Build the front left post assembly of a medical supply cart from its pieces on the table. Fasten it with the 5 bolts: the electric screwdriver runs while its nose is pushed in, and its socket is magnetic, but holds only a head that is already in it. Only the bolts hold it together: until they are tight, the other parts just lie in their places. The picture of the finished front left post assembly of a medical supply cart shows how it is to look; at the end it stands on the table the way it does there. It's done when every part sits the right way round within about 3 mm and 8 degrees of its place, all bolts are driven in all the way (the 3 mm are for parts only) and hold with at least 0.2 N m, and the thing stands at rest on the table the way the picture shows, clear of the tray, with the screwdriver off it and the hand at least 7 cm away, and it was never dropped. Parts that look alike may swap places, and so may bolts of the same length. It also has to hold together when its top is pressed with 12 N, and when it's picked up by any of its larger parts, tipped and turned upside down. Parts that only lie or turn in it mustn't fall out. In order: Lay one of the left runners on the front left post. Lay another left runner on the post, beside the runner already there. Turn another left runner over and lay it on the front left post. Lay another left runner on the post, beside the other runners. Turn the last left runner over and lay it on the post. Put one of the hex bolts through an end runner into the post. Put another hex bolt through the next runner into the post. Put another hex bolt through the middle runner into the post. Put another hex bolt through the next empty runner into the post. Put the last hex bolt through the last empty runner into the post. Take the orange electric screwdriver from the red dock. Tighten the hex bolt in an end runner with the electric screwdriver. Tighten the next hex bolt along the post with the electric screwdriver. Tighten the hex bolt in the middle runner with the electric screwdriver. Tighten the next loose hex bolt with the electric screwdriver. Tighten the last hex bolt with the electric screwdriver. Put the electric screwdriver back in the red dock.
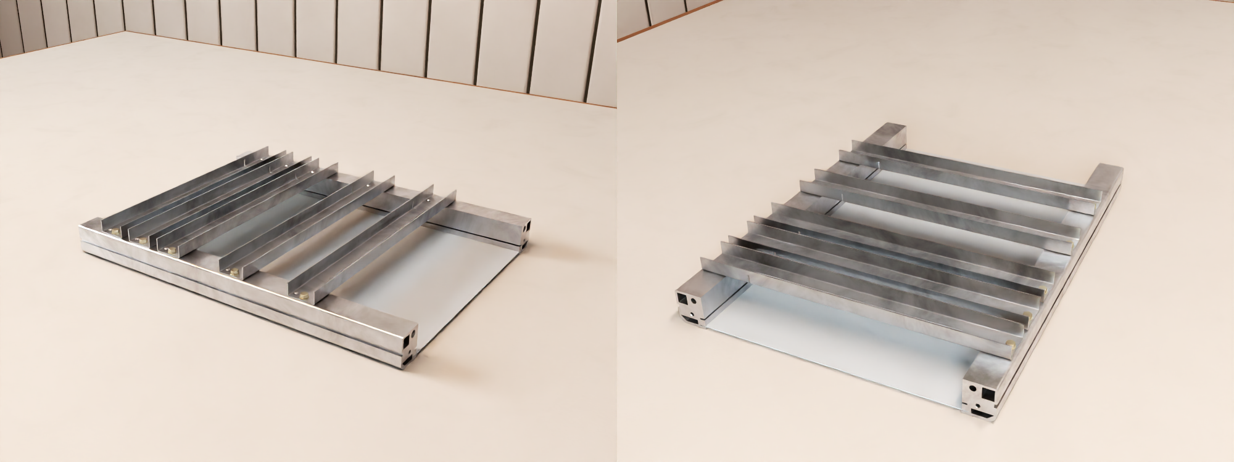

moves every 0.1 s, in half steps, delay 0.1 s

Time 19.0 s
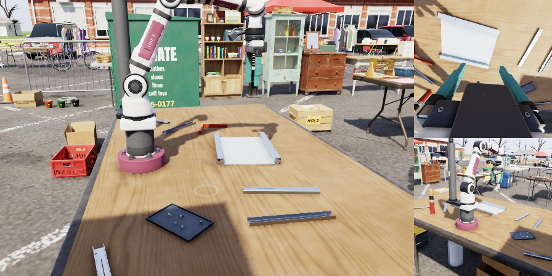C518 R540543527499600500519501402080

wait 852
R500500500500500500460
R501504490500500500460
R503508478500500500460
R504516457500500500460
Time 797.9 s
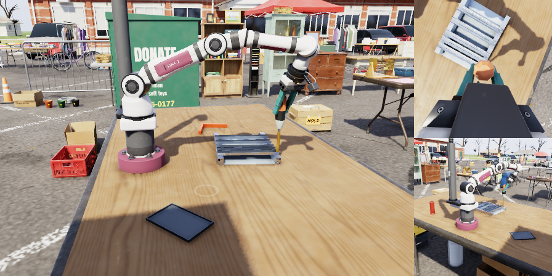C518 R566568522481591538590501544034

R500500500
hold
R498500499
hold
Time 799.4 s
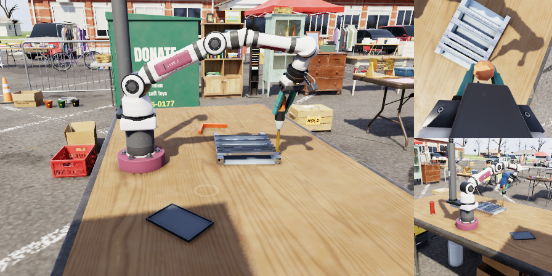C518 R566568522481590538590500544034

R502508501
R500506500
hold
hold
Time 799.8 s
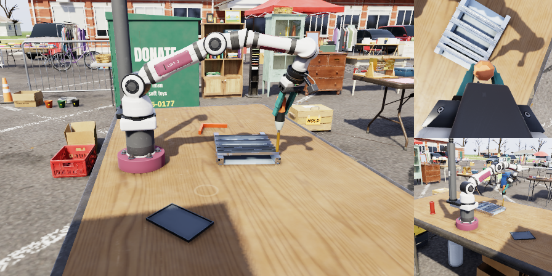C518 R566569522481590538590500544034

hold
hold
hold
R502506501
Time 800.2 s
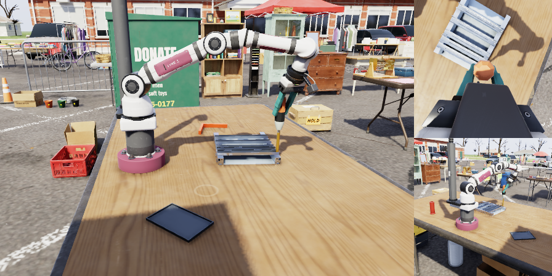C518 R566569522481590538590500544034

hold
hold
hold
R500506500
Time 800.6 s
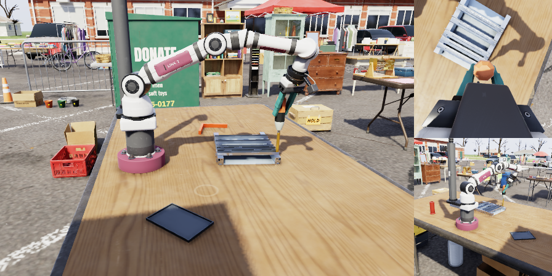C518 R566569522481590538590501544034

hold
hold
hold
hold
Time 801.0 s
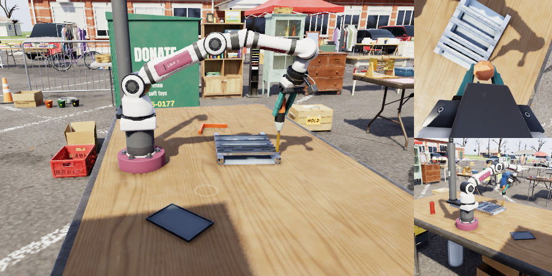C518 R566570522481591538590500544034

hold
R500506500
hold
R500506500
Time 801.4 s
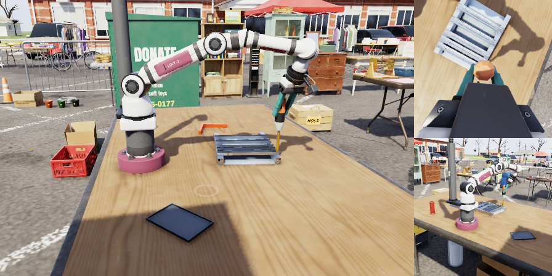C518 R566570522481591538590500544034

hold
R500506500
R502506501
hold
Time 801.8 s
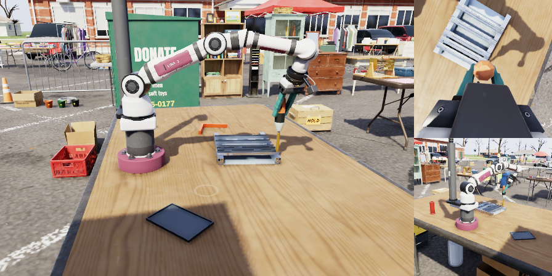C518 R566570522481591538590500544034

hold
hold
hold
R502506501
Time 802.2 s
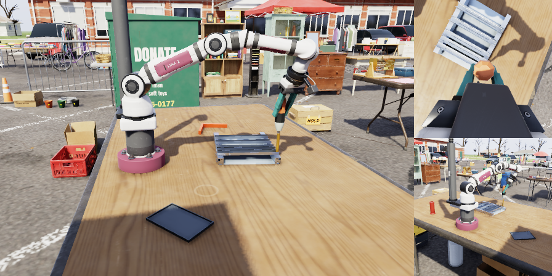C518 R566570522481591538590501544034

hold
hold
hold
hold
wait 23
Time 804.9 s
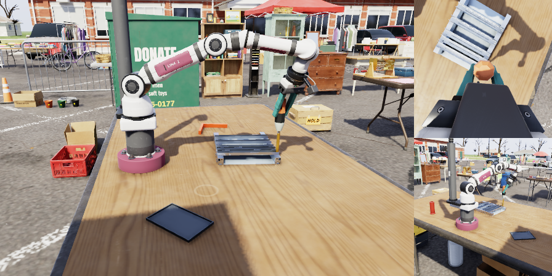C518 R566570522481591538590501544034

hold
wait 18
R500502500
R500496500
R502488501
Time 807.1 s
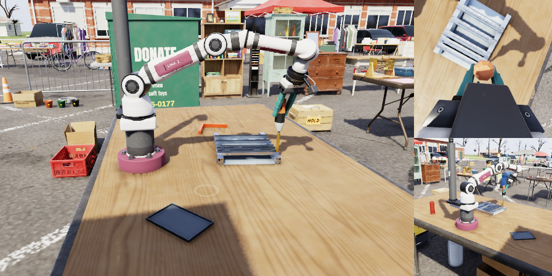C518 R566570522481591538590501544034

R501482504
R501474511
R500474517
R499480527
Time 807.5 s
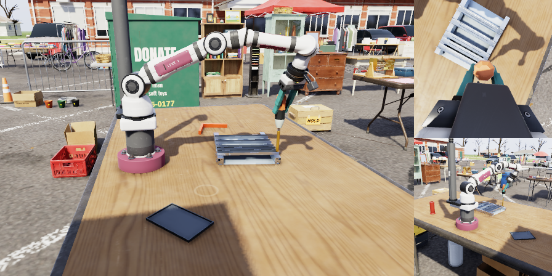C518 R566566524481591538590500544034

R498488531
R497498527
R496502518
R497500508
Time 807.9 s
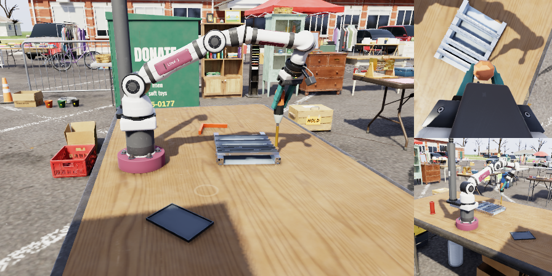C518 R565565530481591538590500544034

hold
hold
R500498500
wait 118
R500500500
R502504501
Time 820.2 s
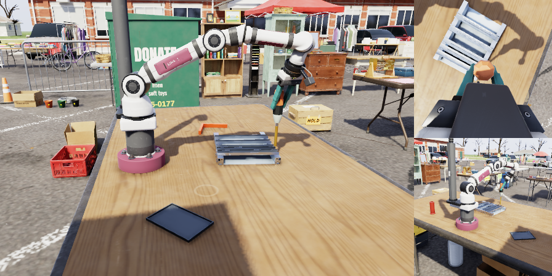C518 R565565530481591538590500544034

R502506501
R502508501
R502508501
R501508503
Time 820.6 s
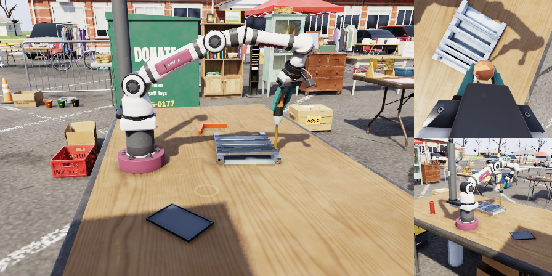C518 R566567530481591538590500544034

R499506502
R500506500
R501506498
R501508498
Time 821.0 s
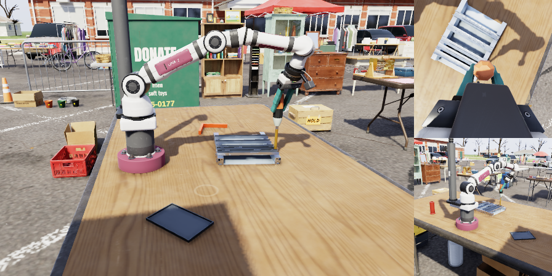C518 R566568530481590538590500544034

R500508500
hold
hold
R497506501
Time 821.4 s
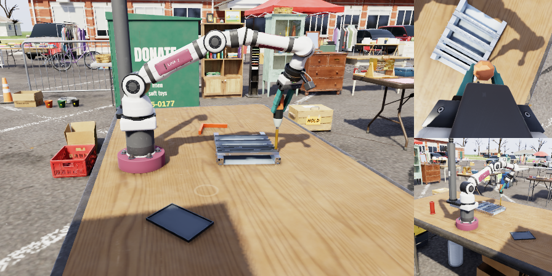C518 R566568530481591537590501544034

R499508502
R500508500
R502506501
hold
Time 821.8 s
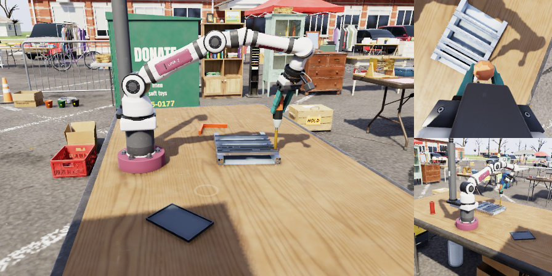C518 R565569530481591537590501544034

hold
hold
R500506500
hold
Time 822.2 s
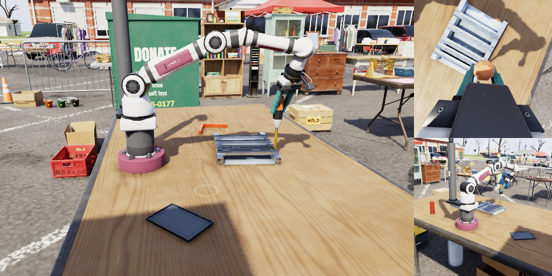C518 R565569530481591538590501544034

hold
hold
R500506500
hold
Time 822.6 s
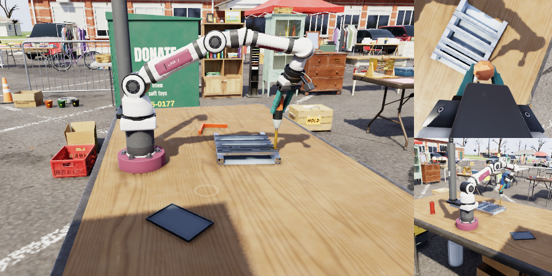C518 R565569530481591538590501544034

R502506501
R502506501
R502506501500500500500
R500506500
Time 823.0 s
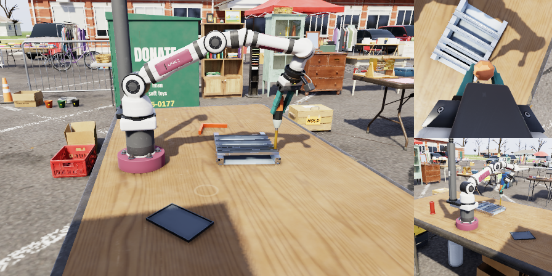C518 R565570530481591538590501544034

hold
hold
hold
hold
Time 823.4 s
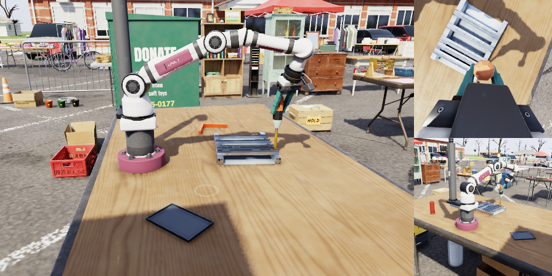C518 R565570530481591538590501544034

hold
hold
R500506500
hold
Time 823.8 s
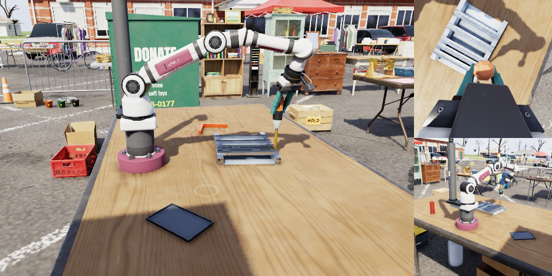C518 R565570530481591538590501544034

hold
R502506501
hold
hold
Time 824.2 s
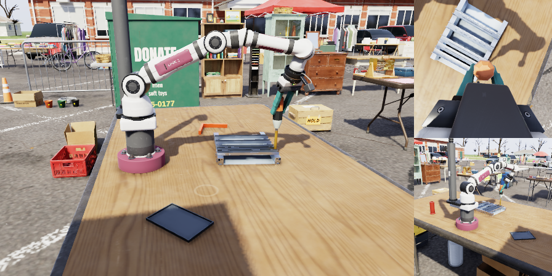C518 R565570530481591538590501544034

R500506500
hold
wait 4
R500504500
R500502500
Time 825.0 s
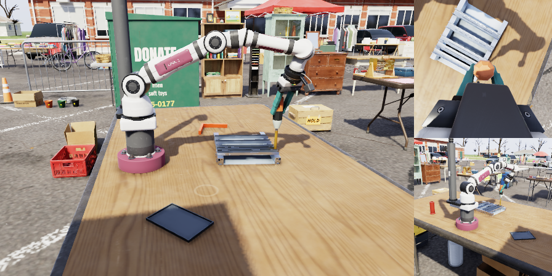C518 R565570530481591538590501544034

R502496501
R502488501
R501480504
R501468511
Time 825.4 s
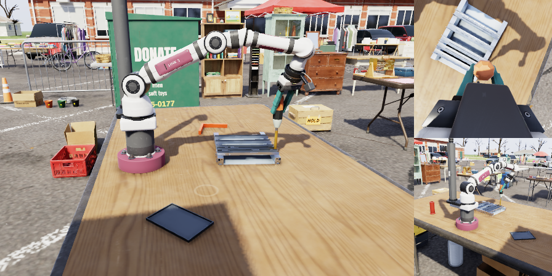C518 R565568531481591537590501544034

R499472521
R499482534
R498490535
R499496527
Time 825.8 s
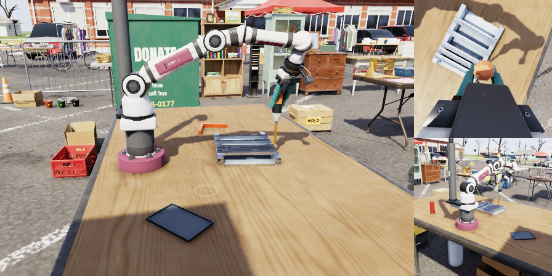C518 R565564536481591537590501544034

R499500516
hold
hold
hold
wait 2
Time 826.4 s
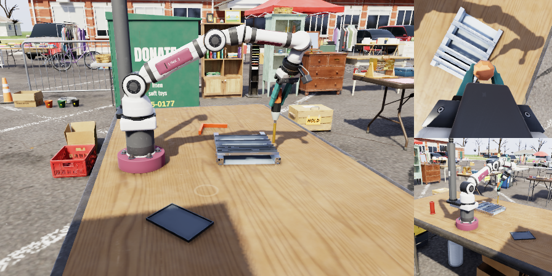C518 R565564539481591538590501544034

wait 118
R500502500
R501506498
R499510497
R499510497
R501508498
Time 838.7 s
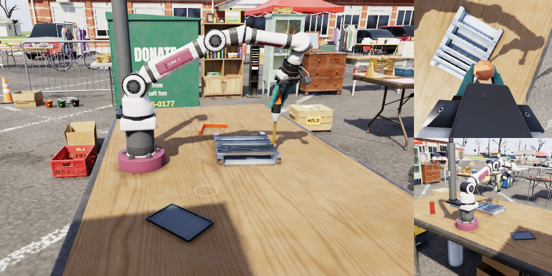C518 R565566538481591538590501544034

R500506500
R500508500
R500508500
R498506499
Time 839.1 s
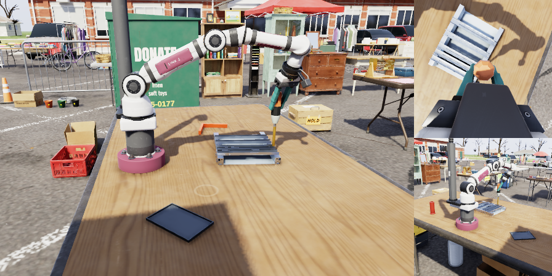C518 R565568538481591538590501544034

R500510500
hold
R500508500
R500508500
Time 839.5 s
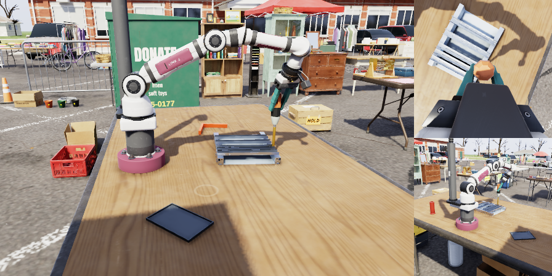C518 R565569538481591537590501544034

hold
hold
hold
R500506500
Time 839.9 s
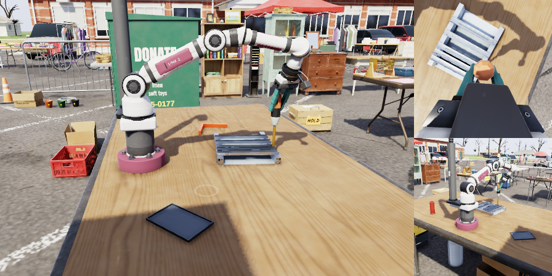C518 R565569538481591538590501544034

hold
hold
hold
R500506500
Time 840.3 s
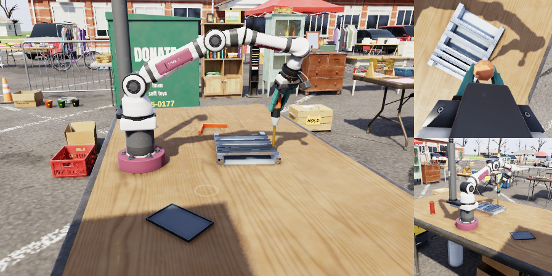C518 R565569538481591538590501544034

hold
hold
R500506500
hold
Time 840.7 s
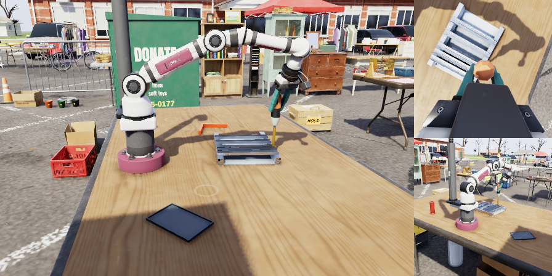C518 R565569538481591538590501544034

hold
hold
R500506500
hold
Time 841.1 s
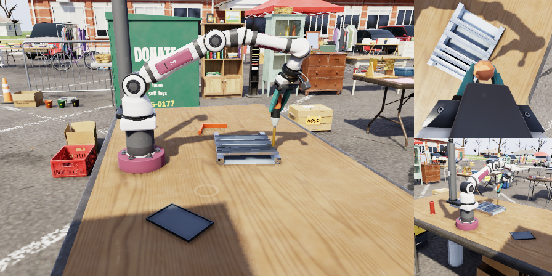C518 R565570538481591538590501544034

hold
R500506500
hold
R500506500
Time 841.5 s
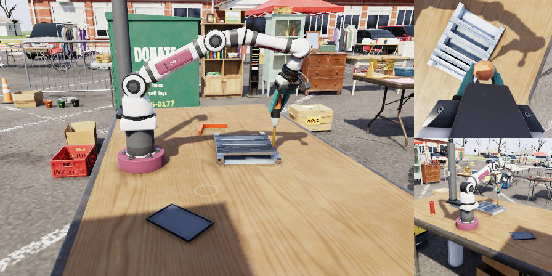C518 R565570538481591538590501544034

R500506500
hold
hold
R500506500
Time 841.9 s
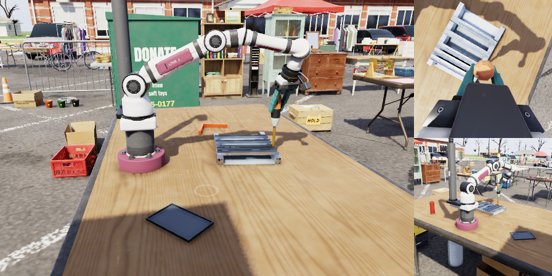C518 R565570538481591538590501545034

hold
R500508500
hold
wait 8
R499502502
